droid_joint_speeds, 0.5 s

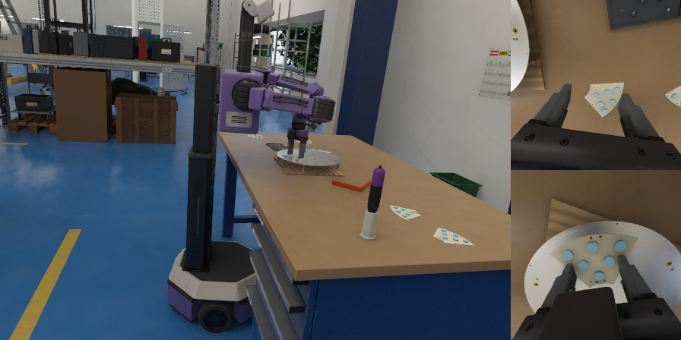R joints 87 19 80 118 -68 -98 -86, 325 17 76, 1 0 -100, -59 80 -1, 66. L joints 126 76 49 113 -55 -97 62, 449 364 140, 1 -1 -100, 2 100 -1, 72. Torso joints 703. Base. Camera 53 -1746 523, 5 95 -29, 100 -2 8

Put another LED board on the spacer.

[0.17, 0.36, -0.07, -0.02, 0.21, 0.07, 0.61, 0.30, -0.21, -0.14, 0.06, -0.23, -0.05, 0.17, -1.30, 0.23, -0.002, 0.000, 0.000, 0.000]
